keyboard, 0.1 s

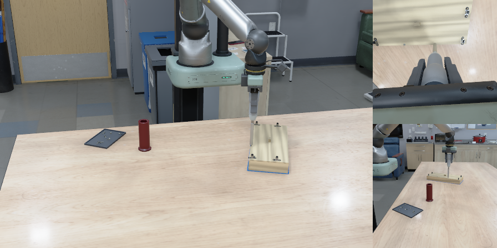R 226 584 1511, 1 100 0, -11 1 -99, 35. Base. Camera 771, 0 39 92, 100 0 0

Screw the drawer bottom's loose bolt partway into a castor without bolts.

> w1 q6 x10
